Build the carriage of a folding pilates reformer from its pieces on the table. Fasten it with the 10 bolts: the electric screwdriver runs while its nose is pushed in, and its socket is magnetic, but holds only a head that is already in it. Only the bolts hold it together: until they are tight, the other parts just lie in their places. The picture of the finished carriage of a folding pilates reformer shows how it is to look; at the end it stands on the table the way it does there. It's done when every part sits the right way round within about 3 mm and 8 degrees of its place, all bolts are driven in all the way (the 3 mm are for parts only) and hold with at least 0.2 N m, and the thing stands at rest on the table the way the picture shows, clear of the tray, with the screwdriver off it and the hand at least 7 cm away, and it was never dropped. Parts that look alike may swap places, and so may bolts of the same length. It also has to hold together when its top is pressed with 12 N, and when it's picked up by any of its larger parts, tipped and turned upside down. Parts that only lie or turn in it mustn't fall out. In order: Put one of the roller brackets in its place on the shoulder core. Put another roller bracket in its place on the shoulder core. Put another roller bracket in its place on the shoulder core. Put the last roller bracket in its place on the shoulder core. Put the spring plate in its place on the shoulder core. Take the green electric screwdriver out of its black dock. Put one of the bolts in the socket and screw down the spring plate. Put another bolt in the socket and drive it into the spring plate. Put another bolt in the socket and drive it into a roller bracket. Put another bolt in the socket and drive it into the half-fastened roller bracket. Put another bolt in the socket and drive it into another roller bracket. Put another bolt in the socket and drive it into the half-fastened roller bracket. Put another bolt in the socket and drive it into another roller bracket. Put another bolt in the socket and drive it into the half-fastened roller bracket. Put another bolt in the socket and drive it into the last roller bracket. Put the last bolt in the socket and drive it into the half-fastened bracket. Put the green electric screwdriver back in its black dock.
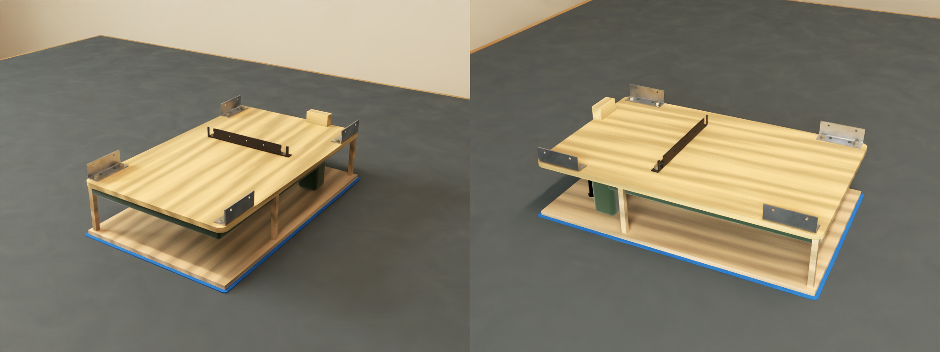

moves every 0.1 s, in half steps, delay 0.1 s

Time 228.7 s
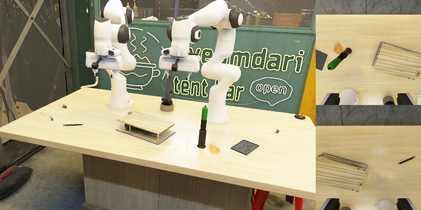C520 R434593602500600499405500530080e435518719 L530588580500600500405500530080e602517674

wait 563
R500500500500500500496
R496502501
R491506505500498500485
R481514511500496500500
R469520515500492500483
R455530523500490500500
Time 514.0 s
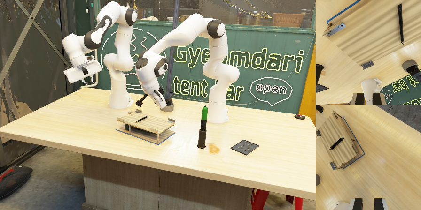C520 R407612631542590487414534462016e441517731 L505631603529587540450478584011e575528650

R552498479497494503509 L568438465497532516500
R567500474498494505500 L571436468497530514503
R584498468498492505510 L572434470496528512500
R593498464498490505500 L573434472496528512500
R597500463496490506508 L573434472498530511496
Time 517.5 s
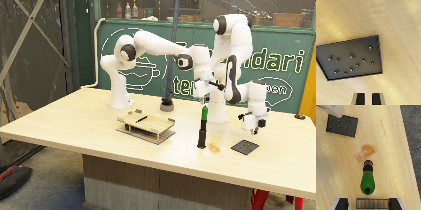C520 R567618579517598489446500416056e472563668 L640664583506600492582500557010e608523644

L505524502
R500502500 L499514498
hold
L498502501
hold
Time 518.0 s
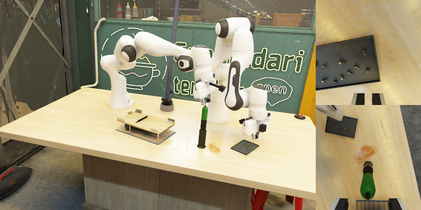C520 R568619579518598489446500416056e472563667 L642670584506599492583500556010e610527638

hold
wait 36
R500504500 L500506500
R500510500 L502516499500496500500
R500522500 L503528501500494500500
R501534502 L501536502500492500500
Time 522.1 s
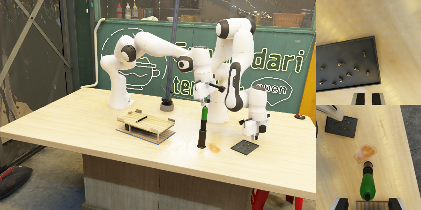C520 R568620579518598488446500416056e472563667 L642672584506599492582500558010e610528636

R501542502 L500536500500492500500
R501540502 L499528498
R500536500 L500518500e523512487
R500530500 L500510500
R500524500 L500506500
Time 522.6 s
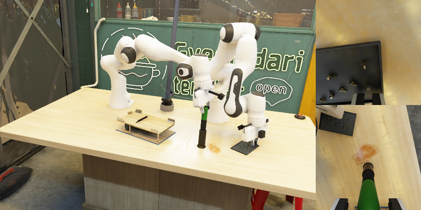C520 R568630579517598489446500416056e472565666 L642680584507599492579499561010e615533629

R500516500
R501508502 L500502500
hold
L497502499
L500502500
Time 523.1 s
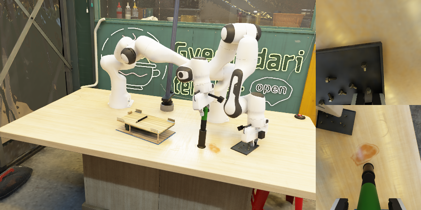C520 R568633579517598489446500416056e472566666 L641680584507599492579499561010e616533628

hold
hold
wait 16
R500500500500498500460 L500500500500500500490
R500500500500498500460
R500500500500500500460
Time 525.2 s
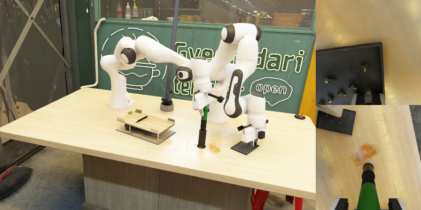C520 R568633579518598489446500416053e472566666 L641681584507599492579500561010e617534628

R500500500500500500461
hold
hold
hold
hold
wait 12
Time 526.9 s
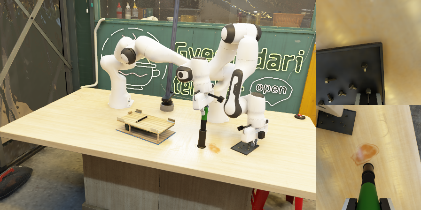C520 R568633579518598489446500416031e472566666 L641681584507599492579500561002e617534628

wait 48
R500498500
R500494500
R500484500
R500472500
R502452499 L500498500
R501442502 L500492500
R500428500 L495484498501500502500
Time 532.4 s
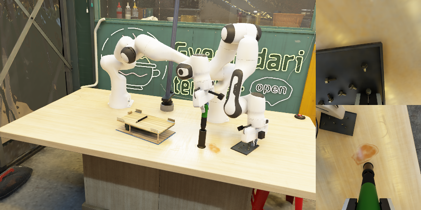C520 R568628579518598489446500416031e472565666 L641681584507599492579500561002e616534628

R497420499 L486476497501498504500
R494414500 L474468492502496506500
R486416503 L464460488503494509500
R474422503499498498500 L448454480503490514500
R461432503e460456508 L434450477504486518500
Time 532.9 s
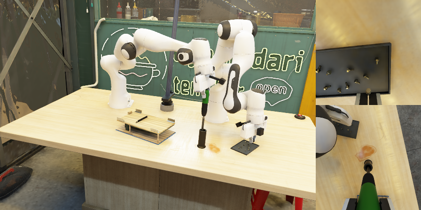C520 R567607580518598489446500416031e472559669 L636674582502600493578502563002e611528635

R443444506499496496500 L423448475506486521500
R429452509499492496500 L416446473506486523500
R413460506498490494500 L410446473508484523500
R403472503500488494500 L406448476509484524500
R396480495499488492500 L408448480509484524500
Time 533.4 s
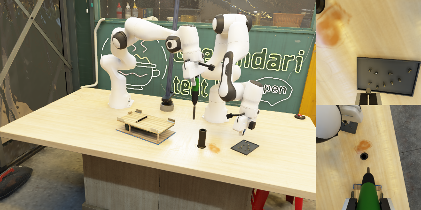C520 R551593581521597488451500413031e457544674 L616660576485599498566512574002e607522648

R397486491499486492500 L408448482509484524500
R396492482497484491500 L410450481509484524500
R398496475497480491500 L409456484509486524500
R399500466496480489500 L406464487511486524500
R405506462497480486500 L406474492513486523500
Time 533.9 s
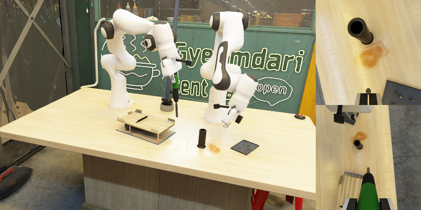C520 R524590578531595489465501406031e441533681 L592647571465594501551518584002e605520655

R416512460498480488500 L404486492513486523500
R429518462496480489500 L400494494513484523500
R445522465497484491500 L395504493513486523500
R459522470497488492500 L395510491513486523500
R475520479498492494500 L395516491514486522500
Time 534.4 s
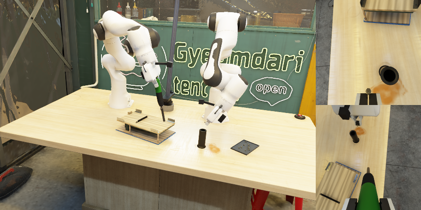C520 R503594568542591493483500402031e430536678 L566644568447584506536516592002e601521652

R486518486499496496500 L395516491517486524500
R495514491499498498500 L396520489517486524500
R501510497 L399524485516486522500
L403522486516488520500
L409518488513490519500
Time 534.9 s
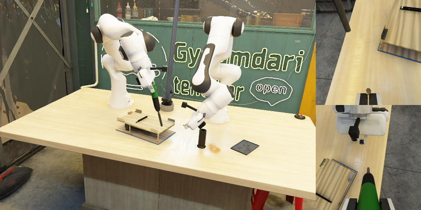C520 R500599564545589494487500401031e428539675 L539648565430571510521507597002e593527639

L417516489511492517500
L426514490509492514500
L442512491505494509500
L456510497502496506500
L474510499
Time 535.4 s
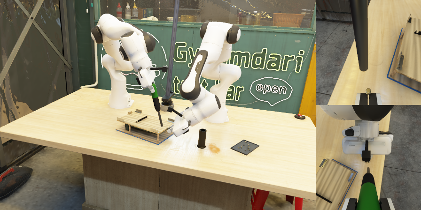C520 R500599564545589494487500401031e428539675 L518652562421561511514500599002e587534630

L485506499
hold
hold
L500500500
hold
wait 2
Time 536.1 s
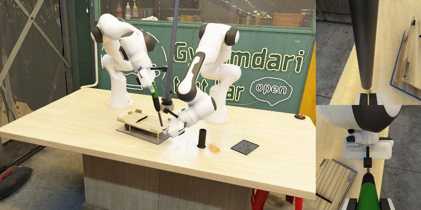C520 R500599564545589494487500401031e428539675 L514653562420560511513500599002e586536629

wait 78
R502500499499498498500
R502504499497494499500
R501510502497490499500
R499516503497486499500
R499516503497488499500
R500512500497492499500
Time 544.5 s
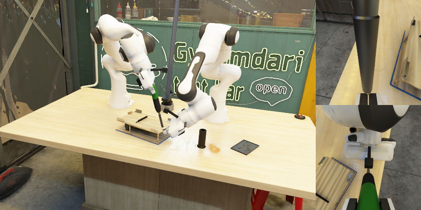C520 R500601564546589495494498400030e427540674 L514653562420560511513500599002e586536629

R502504499
R502504499
hold
R499502498
R499502498498496501500
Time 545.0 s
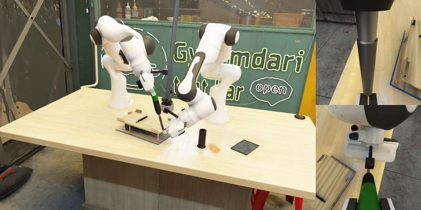C520 R501603564546589496498497400030e427541673 L514653562420560511513500599002e586536629

R502502499496488501500
R503500503498488501500
R501500504500498500500
R499502503502508499500
R497502499506516498500
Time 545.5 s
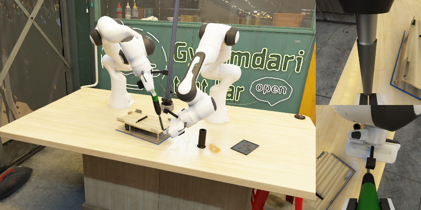C520 R501604564546589497503495400030e427541673 L514653562421560511513500599002e586536629

R497502497506518498500
R501500497504514501500
R503500497501504502500
R504500499496492501500
R503502501494484500500
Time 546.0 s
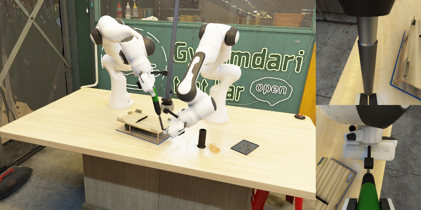C520 R501604564546589496492499400030e428541673 L514653562421560511513500599002e586536629

R501500502494480500500
R498500501496486499500
R498500501499498498500
R500500500502510499500
R502498499504518501500
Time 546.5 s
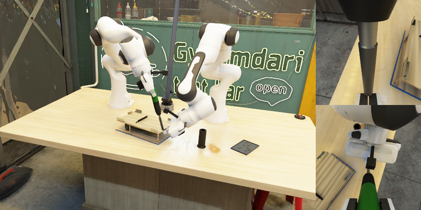C520 R501604564546589498504496400030e426542672 L514653562421560510513500599002e586536629

R502498499504518499500
R500498500502512499500
R500498500502508499500
hold
hold
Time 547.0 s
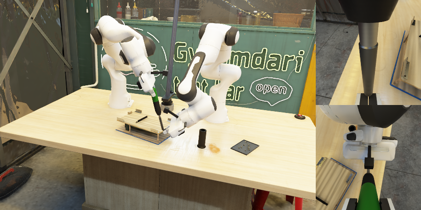C520 R501604564546589495491499400030e427540674 L514653562420560511513500599001e586536629

hold
hold
hold
hold
hold
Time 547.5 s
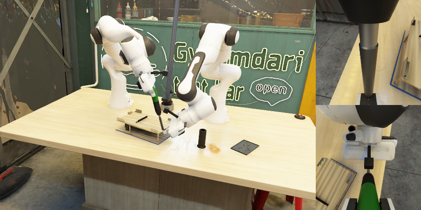C520 R501604564546589495490499400031e427540674 L514653562421560511513500599000e586536629

hold
hold
hold
hold
hold
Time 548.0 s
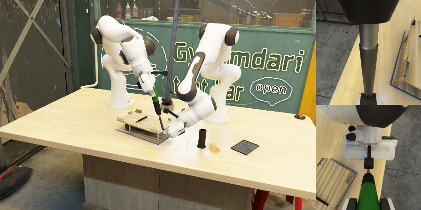C520 R501604564546589495490499400031e428540674 L514653562421560511513500599000e586536629

hold
hold
hold
hold
hold
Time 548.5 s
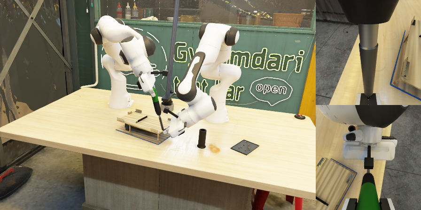C520 R501604564546589495490499400031e428540674 L514653562421560511513500599000e586536629

hold
R500500500497500499500
hold
hold
R499498498
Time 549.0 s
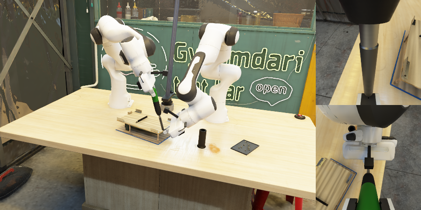C520 R501604564546589494490498400031e427540674 L514653562421560510513500599000e586536629

hold
hold
hold
hold
hold
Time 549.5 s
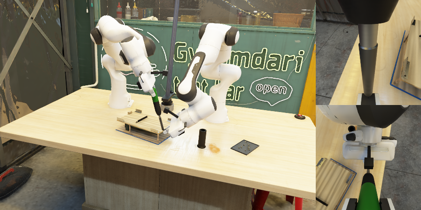C520 R501604564546589494490499400031e427540674 L514653562421560511513500599000e586536629

hold
hold
hold
hold
hold
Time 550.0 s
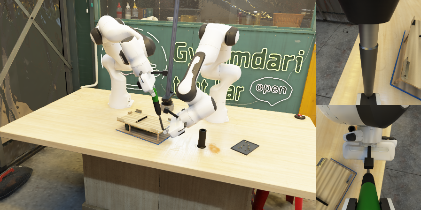C520 R501604564546589495491499400031e427540674 L514653562421560511513500599000e586536629

hold
hold
hold
hold
hold
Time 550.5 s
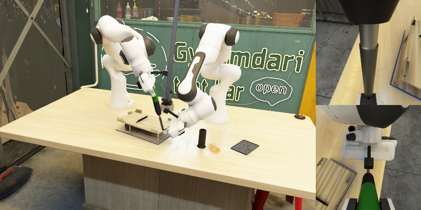C520 R501604564546589495491499400031e427540674 L514653562420560511513500599000e586536629

hold
hold
hold
hold
hold
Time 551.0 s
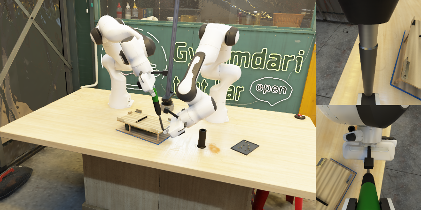C520 R501604564546589495491499400030e427540674 L514653562421560511513500599000e586536629

hold
hold
hold
hold
hold
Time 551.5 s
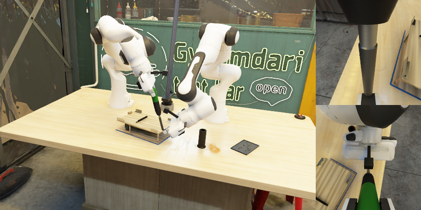C520 R501604564546589495491499400031e427540674 L514653562421560511513500599000e586536629

hold
R500500500
hold
hold
hold
hold
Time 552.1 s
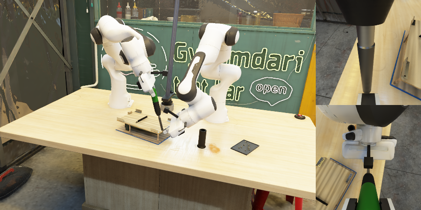C520 R501604564545589494490498400030e428540674 L514653562420560511513500599000e586536629

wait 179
L500500500500500500514
L500500500500500500510
hold
hold
hold
hold
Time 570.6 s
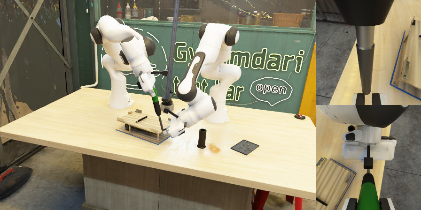C520 R501604564546589494490498400030e427540674 L514653562420560511513500599010e586536629

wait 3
R498496501 L502500499
R497496503 L506500498500500500505
R493494509501500504500 L511500500
R487494517503502508500 L515500505499502498511
R481494530504504511500 L513500519498502494500
R475494543505504515500 L509498531495504491521
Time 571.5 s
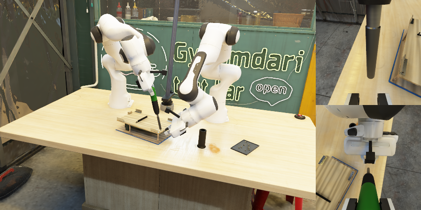C520 R499603567543590495489499401030e428538676 L516653563421560511514500599025e587535629

R470496558505500519500 L499496549493506488500
R463498569506496521500 L493496562489508483528
R463502575505490519500 L478498576488510479500
R462504577505486515500 L470500583487510477518
R465504579504480511500 L462500590487512475500
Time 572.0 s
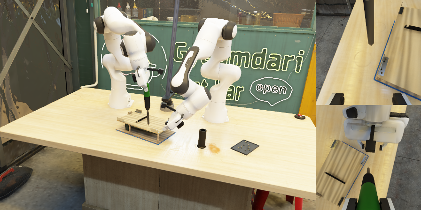C520 R490604584527596499493501400030e430528689 L514652578431572510520506598074e585529638

R465502579503474509500 L461498593486514473500
R466504578500468506500 L460496595488514472500
R467504574499466503500 L459496593489514474500
R470506570498466501500 L457496594489514474500
R472506563498468501500 L460498595489514474500
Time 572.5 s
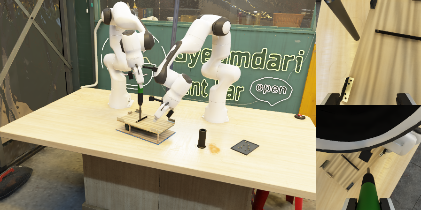C520 R482605602522597505516502401030e439520709 L505652600448585509532510594078e581525651

R477506553498472501500 L464496596489514476500
R481508543498478501500 L471496596492514477500
R484510533501484502500e526502531 L478496597493514479500
R489508523501490502500 L486496597493514479500
R493508511500494500500 L493500592493512481500
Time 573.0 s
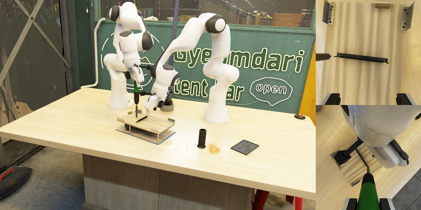C520 R476608616520598509540500408030e450518723 L496651628471596506547509588078e579523662

R498506505 L498504584496510482500
L502512570497510486500
R500500500 L500516553498508490500
L498518535500506494500
L497518520
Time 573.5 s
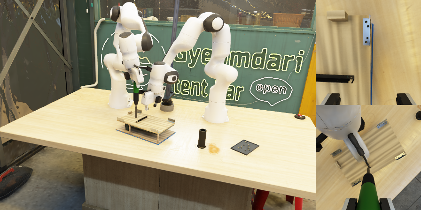C520 R475609617520598509542500409030e451519724 L495653646485599504555505583078e579522667

L499516509
L499512503500500500500
hold
hold
hold
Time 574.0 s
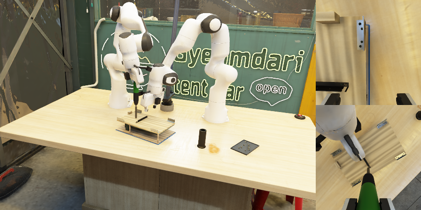C520 R475609617520598509542500409030e450519724 L495656648486599504556505583078e576523667

hold
hold
hold
hold
hold
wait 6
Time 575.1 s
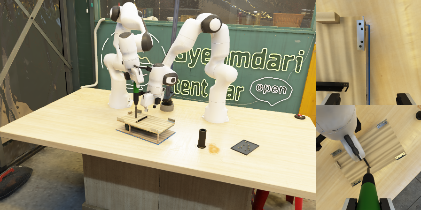C520 R475609617520598509542500409030e450519724 L495656648486599504556505583078e577523667

hold
hold
hold
hold
hold
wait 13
